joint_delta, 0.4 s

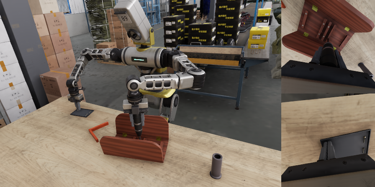R joints 24 90 -55 105 -98 61 7, 311 -468 775, 0 0 -100, -16 99 0, 2. L joints 86 43 -81 93 -93 96 -99, 481 208 944, 0 0 -100, -52 86 0, 37. Torso joints 382. Base. Camera 1087 664 1462, -74 -52 -43, -53 84 -10

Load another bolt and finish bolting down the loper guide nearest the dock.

R512521513520525520492499 L507499503500508510502463 B500500500
